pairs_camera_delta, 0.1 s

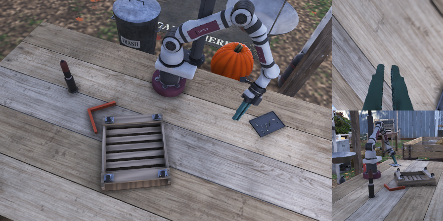R 316 32 1116, -43 78 46, 79 7 61, 11. Camera 986, 7 -56 -83

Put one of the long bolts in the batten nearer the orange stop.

position x=+57 y=+0 z=+10 rotation rx=+2.1 ry=+16.5 rz=+1.6
